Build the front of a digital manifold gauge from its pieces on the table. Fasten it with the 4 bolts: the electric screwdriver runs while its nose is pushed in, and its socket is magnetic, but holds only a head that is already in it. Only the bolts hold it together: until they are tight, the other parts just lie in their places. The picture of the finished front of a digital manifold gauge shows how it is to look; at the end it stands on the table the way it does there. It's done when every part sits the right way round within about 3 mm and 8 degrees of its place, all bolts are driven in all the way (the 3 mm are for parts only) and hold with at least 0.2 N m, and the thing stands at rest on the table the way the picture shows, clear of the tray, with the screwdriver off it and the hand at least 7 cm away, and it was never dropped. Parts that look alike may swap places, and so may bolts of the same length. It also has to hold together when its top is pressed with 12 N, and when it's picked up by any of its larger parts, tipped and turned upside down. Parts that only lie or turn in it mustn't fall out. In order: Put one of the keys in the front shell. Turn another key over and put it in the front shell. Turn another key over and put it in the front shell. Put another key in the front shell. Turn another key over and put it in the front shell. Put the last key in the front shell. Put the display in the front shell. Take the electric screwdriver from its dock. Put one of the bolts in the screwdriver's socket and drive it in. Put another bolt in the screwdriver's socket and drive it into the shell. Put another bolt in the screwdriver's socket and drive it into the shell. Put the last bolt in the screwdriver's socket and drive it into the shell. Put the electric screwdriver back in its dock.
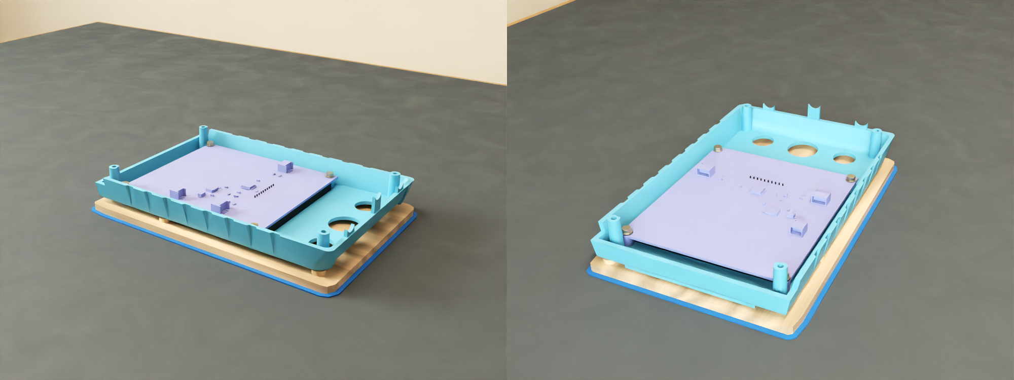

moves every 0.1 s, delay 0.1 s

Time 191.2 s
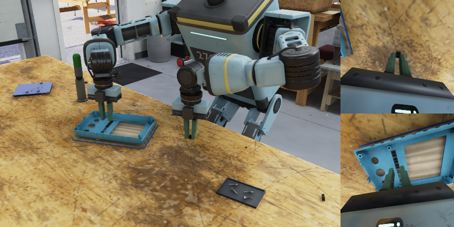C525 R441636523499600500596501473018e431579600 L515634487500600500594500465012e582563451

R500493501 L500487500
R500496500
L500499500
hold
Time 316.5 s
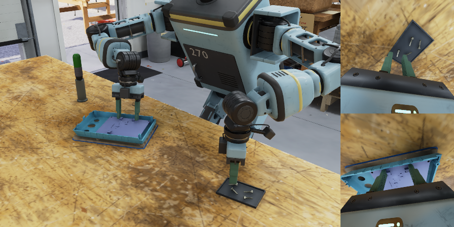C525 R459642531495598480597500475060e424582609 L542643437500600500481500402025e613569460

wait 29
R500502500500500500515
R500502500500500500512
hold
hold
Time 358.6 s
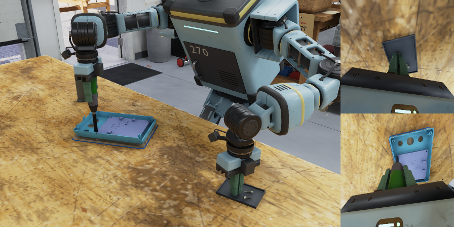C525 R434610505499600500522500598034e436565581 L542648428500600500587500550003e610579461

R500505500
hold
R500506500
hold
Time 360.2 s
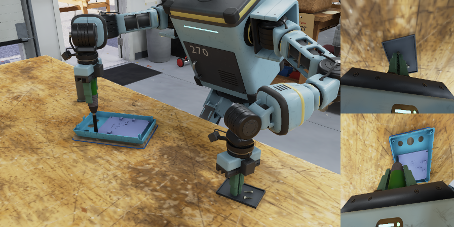C525 R434611505499600500522500598034e436565581 L542648428500600500587500550003e610578461

hold
hold
hold
R500506500
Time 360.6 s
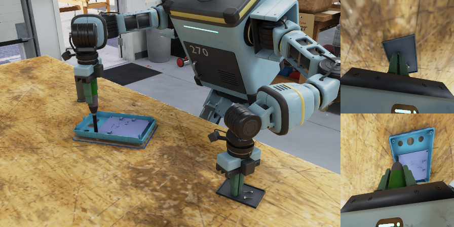C525 R434611505499600500522500598034e436565581 L542648428500600500587500550003e610578461

hold
hold
hold
hold
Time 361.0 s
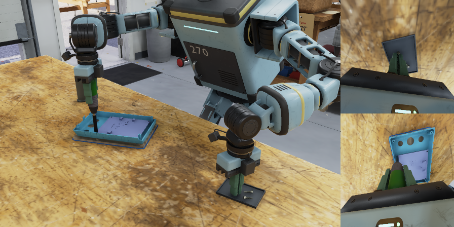C525 R434611505499600500522500598034e436565581 L542648428500600500587500550003e610578461

R500506500
hold
hold
hold
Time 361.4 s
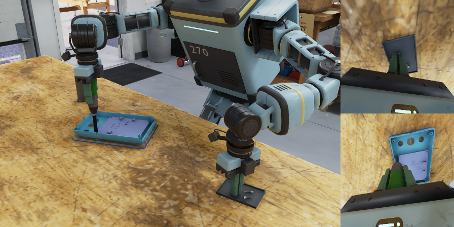C525 R434611505499600500522500598034e436565581 L542648428500600500587500550003e610578461

hold
hold
hold
Re519560487
hold
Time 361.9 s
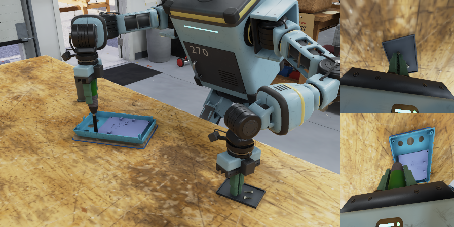C525 R435611504497600501520500598034e438569580 L542648428500600500587500550003e610578461

hold
hold
hold
hold
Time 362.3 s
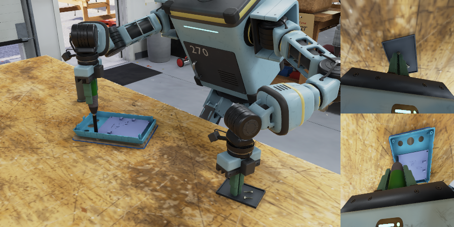C525 R434611505499600500522500598034e441580578 L542648428500600500587500550003e610578461

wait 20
R500505500
R500498500e498495501 L499492500
R500488500e496487501 L498481502501500500500
R503480500500501499500e496482501 L490477511506500503500
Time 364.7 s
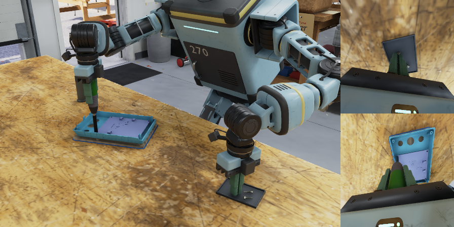C525 R434610505500600500522500598034e440577578 L542644429500600501587500550003e611577461

R508474499498502499500e496479501 L481481522512501506500
R519474497496504498500e495481503 L473485531517502509500
R529478495495506496500e495485504 L467489536520502510500
R538481493493508494500e495485505 L465491539522502511500
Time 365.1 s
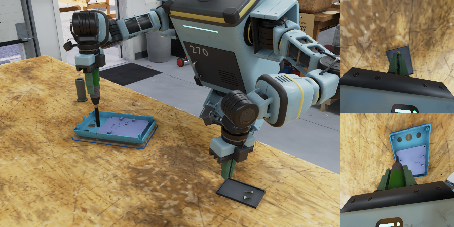C525 R440601504502600496527503596034e438570579 L533638439490598520588499548003e607578460

R545482492491509493500e495487505 L464491540523502511500
R550484492491510493500 L464491540523502512500
R553486492491511493500 L464492540523502512500
R553484491490511492500e504504495 L463489539522501512500
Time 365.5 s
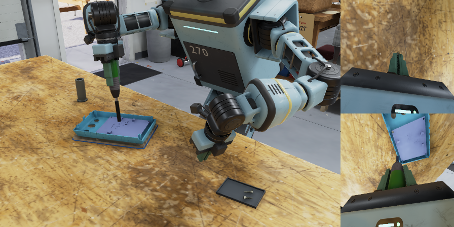C525 R459594500509598483541512591034e438568580 L517634456476583551589498545003e599584460

R551486492490510492500 L464490539523501511500
R547487492491510493500 L466489537522502511500
R543490491492509494500 L469490534520502511500
R533496491494506495500 L475492527516501509500
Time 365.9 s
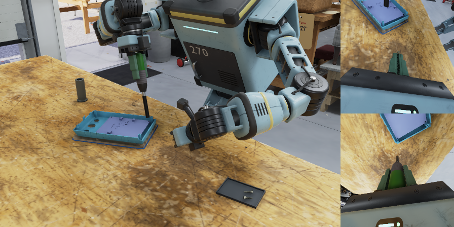C525 R481588497515593467556519581034e441570576 L502629472466556575591499542003e590592462

R521503493496504497500 L482494519512501506500
R510504496 L490497510506500503500
L496499503502500501500
R500499500500500499500
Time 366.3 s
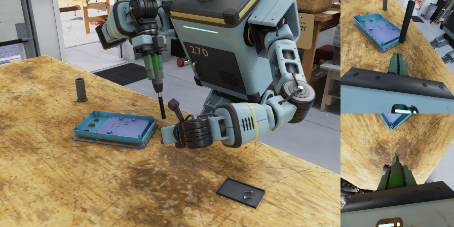C525 R489589494517591462560521577034e443572574 L495627479463542583591500541003e586596464

hold
hold
hold
hold
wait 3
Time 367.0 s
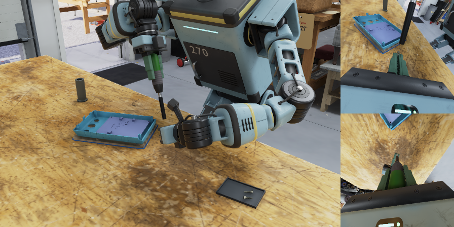C525 R489589494518591462561520577034e443572575 L495627479463542583591500541003e586596464

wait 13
R500501500
R501506498
R501510497
R501510496
R501508497
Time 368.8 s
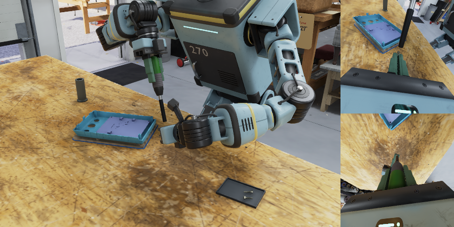C525 R489593493518591462561520577034e443574574 L495627479463542583591500541003e586596464

R501506498
R501503498
hold
R501500499499497501500
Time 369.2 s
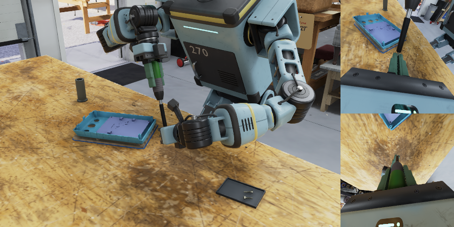C525 R489594492518591462561520577034e444575574 L495627479463542583591500541003e586596464

R501500499498491504500
R501500499497484507500
R501500499496477509500
R500500500494472511500
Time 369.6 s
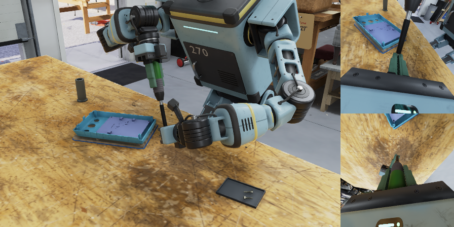C525 R489595491517591462545527585034e444574574 L495627479463542583591500541003e586596464

R500499500494470512500
R500499500494471512500e498493502
R501499500494471512500 L500499500
R500500500494470512500
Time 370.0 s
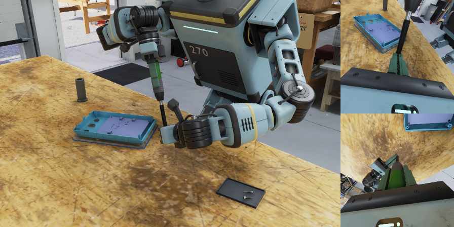C525 R489594491517591462499539592034e443571575 L495627479463542583591500541002e586595464

R500501500494470512500
R500500500494471512500
R500500500494471512500
R500500500495475510500
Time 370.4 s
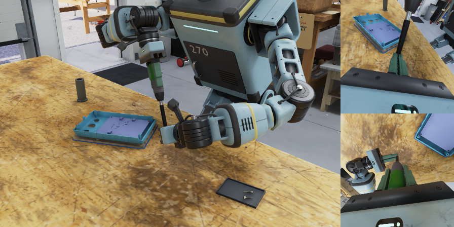C525 R489595491517591462447541574034e442570575 L495627479463542583591500541002e586595464

R500500500498486506500
hold
hold
hold
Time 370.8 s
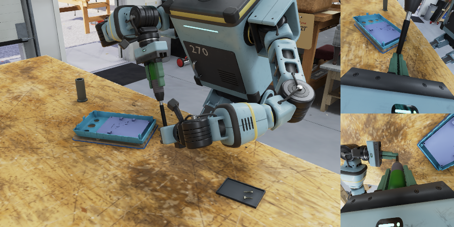C525 R489595491517591462437540566034e442570575 L495627479463542583591500540003e586595464

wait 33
L500500500500500500514
L500500500500500500510
hold
hold
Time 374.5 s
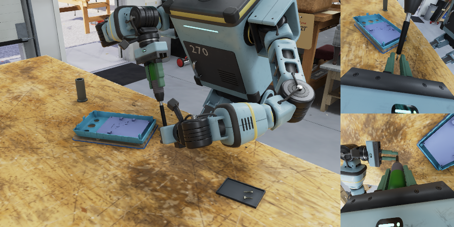C525 R489595491517591463437539566034e442570575 L495627479463542583591500541013e586595464

R500497500 L501500499
R499492503 L505496491500499499500
R497487508 L511493481499498498500
R494488517503500501500 L518496474495493494505
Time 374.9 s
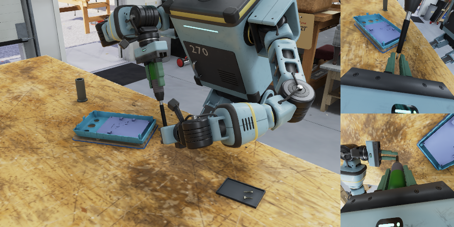C525 R489593492517591462437539566034e442569576 L497626476463543582591499541013e587594463

R492494526507500503500 L524501470492488488504
R490501535511501505500e490490510 L530505467490484484500
R488507541514501506500 L533507465488482482500e536476495
R487511545516501507500 L536508464486480480500
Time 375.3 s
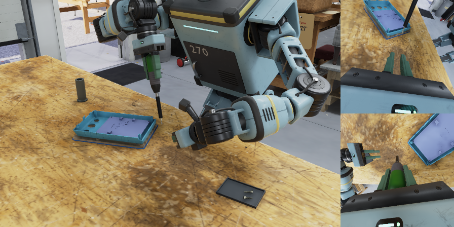C525 R485592505512596474435528571034e437565580 L508627463458560568580489559017e601586461

R488511546516501507500e490489514 L537508462486479479504
R489516543515501507500e489483516 L539511462486478478500
R490516536512501506500e491486514 L540508462486478478500
R494517522508500503500 L540508462486479479500
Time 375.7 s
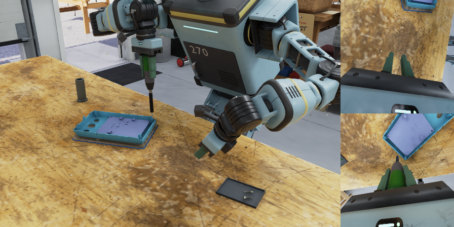C525 R480598523502600495435505576034e433560586 L524630447464584540552483584021e613577461

R497516509504500501500 L540508462486479479504
R499510502 L539509463486479479500
L537509466487481480500
L533512471489483483500
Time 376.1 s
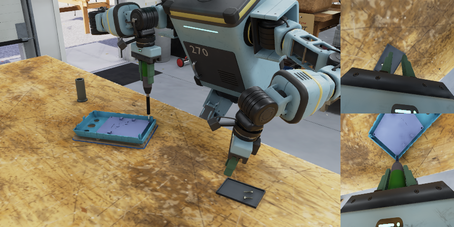C525 R479604527500600500435500576034e433562587 L541634431484598513519490598025e617574462

L527515477491486486500
L516518487494492491500
L505518496498498497504
L501512500
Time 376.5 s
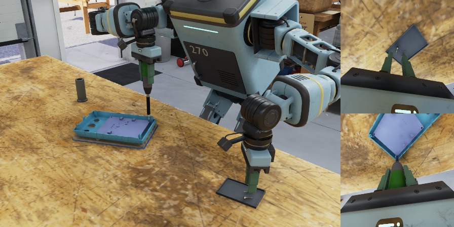C525 R479604527500600500435500576034e433562587 L551642422500600500501500600029e616575462

L500504500500500500497
hold
hold
hold
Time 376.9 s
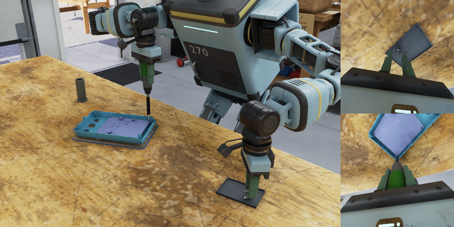C525 R479603527500600500435500576034e433562587 L551643422500600500501500600026e616575462

hold
hold
hold
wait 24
L500500501500500500485
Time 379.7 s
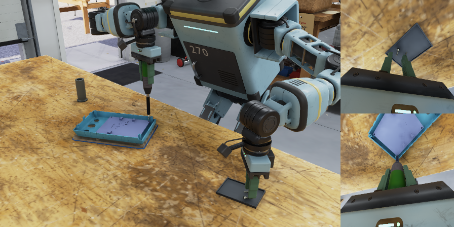C525 R479603527500600500435500576034e433562587 L551643422500600500501500600023e616575462

L500501501
L500503500
L500505500500499500500
L500506500
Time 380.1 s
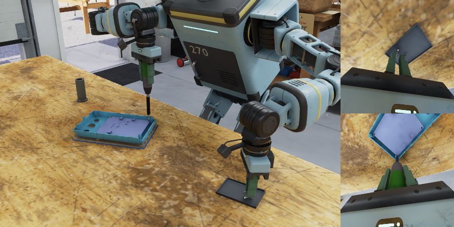C525 R479603527500600500435500576034e433562587 L551644423500600500500500600011e615576462

L500505500
L500505500
L499505500
L499505500
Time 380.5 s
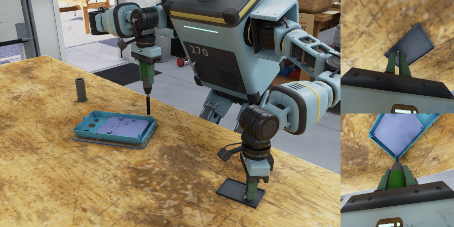C525 R479603527500600500435500576034e433562587 L551646423500600500500500600011e615577462

L500505500
L501505500
L501504500
L500504500
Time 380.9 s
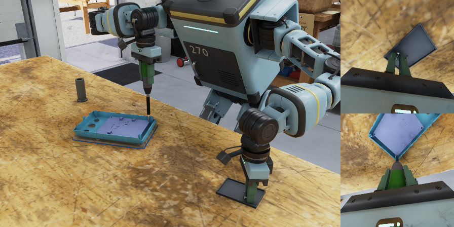C525 R479603527500600500435500576034e433562587 L551648423500600500500500600011e615577462

L500500500
hold
hold
hold
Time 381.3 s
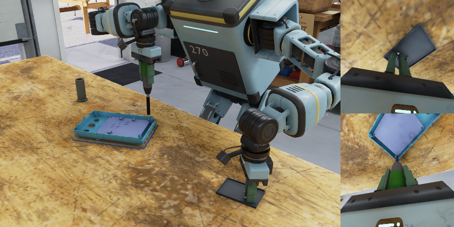C525 R479603527500600500435500576034e433562587 L551648423500600500500500600011e615577462

hold
hold
L500500500500500500489
hold
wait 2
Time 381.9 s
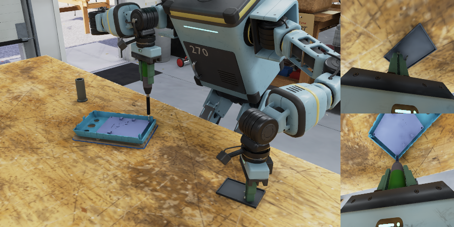C525 R479603527500600500435500576034e433562587 L551648423500600500500500600003e615577462

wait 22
R500501500
R500503499
R500504499
R500504500
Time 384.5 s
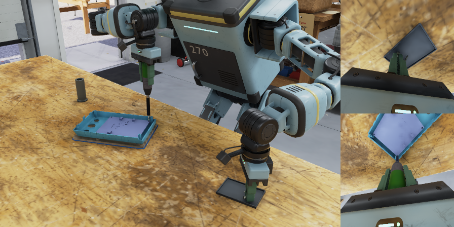C525 R479605527500600500435500576034e433563587 L551648423500600500500500600003e615577462

R500504500
R500504500
R500503500
R500503500
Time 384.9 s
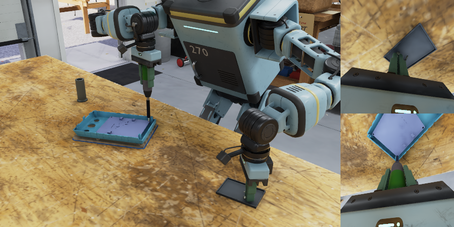C525 R479607527500600500435500576034e433564587 L551648423500600500500500600003e615577462

R500503500
R501504501
R501504501
R500503500
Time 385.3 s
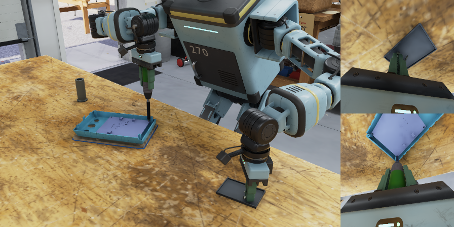C525 R479609527500600500435500576034e432565587 L551648423500600500500500600003e615577462

hold
R500502500
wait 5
R500503500
R500504500
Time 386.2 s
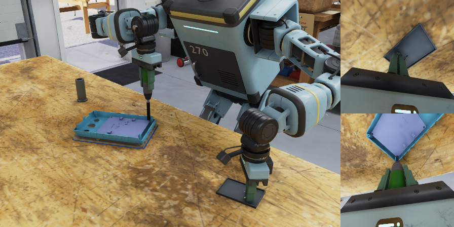C525 R479609527500600500435500576034e432565587 L551648423500600500500500600003e615577462

R500504500
R500504500
R500505500
hold
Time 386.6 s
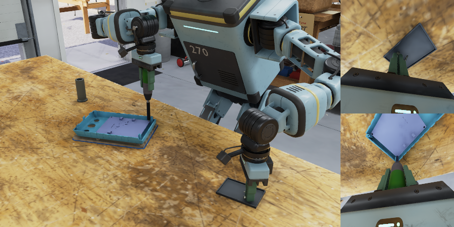C525 R479610527500600500435500576034e433566587 L551648423500600500500500600003e615577462

hold
R500504500
R500505500
hold
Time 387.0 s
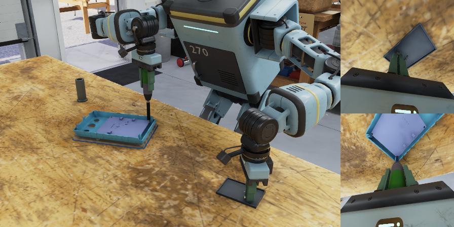C525 R479610527500600500435500576034e433566587 L551648423500600500500500600003e615577462

hold
R500505500
hold
hold
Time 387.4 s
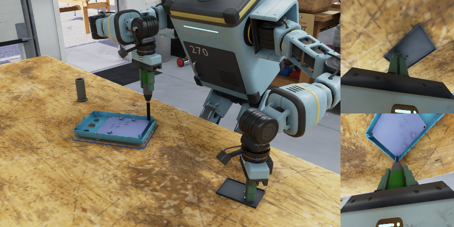C525 R479610527500600500435500576034e433566587 L551648423500600500500500600003e615577462

R500505500
hold
hold
R500505500
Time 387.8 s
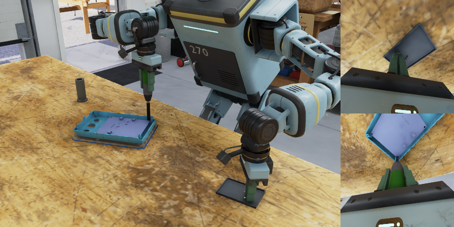C525 R479610527500600500435500576034e433566587 L551648423500600500500500600003e615577462

hold
hold
R500505500
hold
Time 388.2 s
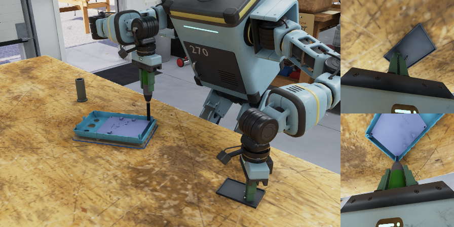C525 R479611527500600500435500576034e433566587 L551648423500600500500500600003e615577462

R500505500
hold
hold
R500505500
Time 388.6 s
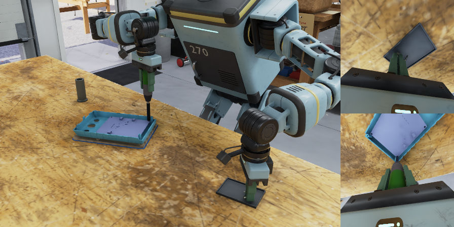C525 R479611527500600500435500576034e433566587 L551648423500600500500500600003e615577462

hold
hold
R500505500
hold
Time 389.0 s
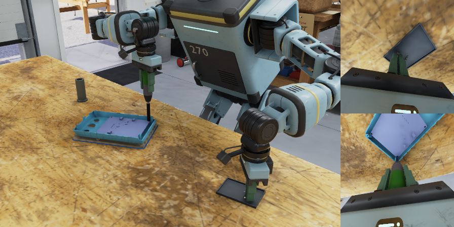C525 R479611527500600500435500576034e433567587 L551648423500600500500500600003e615577462

hold
hold
R500505500
hold
